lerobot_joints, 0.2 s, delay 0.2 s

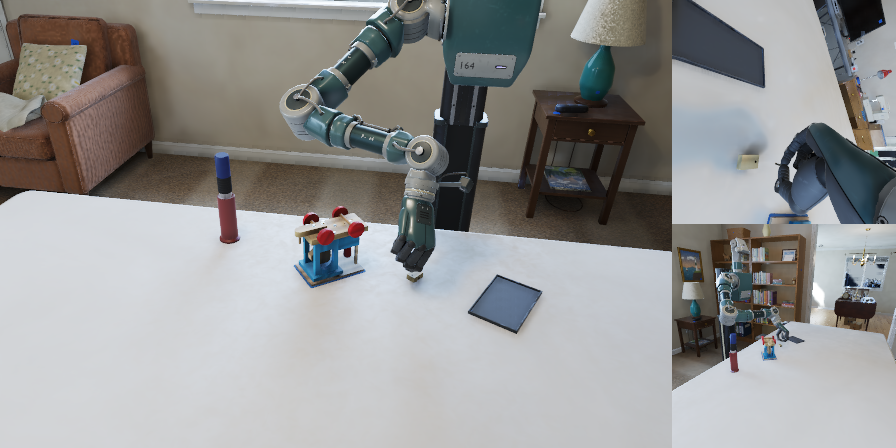R joints 45 41 -71 109 22 -80 38, 510 -128 46, -1 -38 -92, 94 32 -15, 0, tips 18 40 106, 19 53 108, 7 44 71, -10 40 63, -21 40 57. Torso joints 707. Base. Camera 1398 -135 662, -85 -13 -51, -15 99 1
{"j1.pos": 45.2, "j2.pos": 41.2, "j3.pos": -70.5, "j4.pos": 109.3, "j5.pos": 22.1, "j6.pos": -80.3, "j7.pos": 38.2, "grip.pos": 0, "thumb_x.pos": 17.6, "thumb_y.pos": 39.7, "thumb_z.pos": 106.1, "index_x.pos": 19.0, "index_y.pos": 52.8, "index_z.pos": 108.0, "middle_x.pos": 6.6, "middle_y.pos": 43.6, "middle_z.pos": 71.0, "ring_x.pos": -9.7, "ring_y.pos": 40.2, "ring_z.pos": 63.0, "little_x.pos": -21.4, "little_y.pos": 40.0, "little_z.pos": 56.5, "t1.pos": 707.0, "forward.pos": 0.0, "left.pos": 0.0, "turn_left.pos": 0.0}

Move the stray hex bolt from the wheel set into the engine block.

{"j1.pos": 45.9, "j2.pos": 41.4, "j3.pos": -74.5, "j4.pos": 111.7, "j5.pos": 18.4, "j6.pos": -78.9, "j7.pos": 31.0, "grip.pos": 0, "thumb_x.pos": 17.7, "thumb_y.pos": 40.9, "thumb_z.pos": 105.5, "index_x.pos": 19.5, "index_y.pos": 51.8, "index_z.pos": 108.0, "middle_x.pos": 6.5, "middle_y.pos": 43.7, "middle_z.pos": 70.8, "ring_x.pos": -9.8, "ring_y.pos": 40.2, "ring_z.pos": 63.2, "little_x.pos": -20.5, "little_y.pos": 40.1, "little_z.pos": 56.3, "t1.pos": 707.0, "forward.pos": 0.0, "left.pos": 0.1, "turn_left.pos": 0.0}
